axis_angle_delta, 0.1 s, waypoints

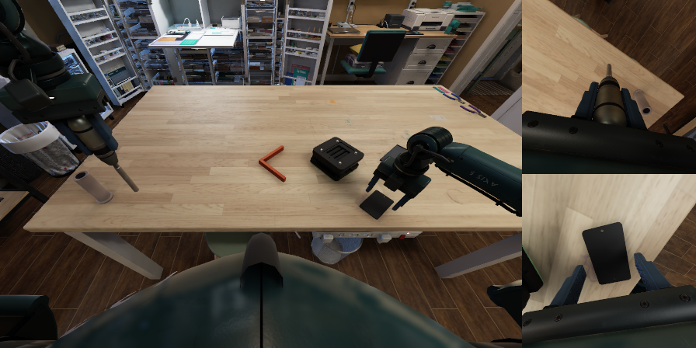R 434 -373 803, 0 0 -100, -79 -61 0, 75. L 392 319 1038, 0 -1 -100, -34 94 0, 33. Base. Head 0 48. Camera 108 0 1271, 67 0 -74, 0 -100 0

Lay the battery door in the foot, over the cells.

right position: 0.0 0.0 -0.1
left position: 0.0 0.0 0.1; rotation: 0.74 -0.11 -0.67 0.3; gripper: 0.0
base: 0.0 0.0 0.0
head: 0.1 0.0
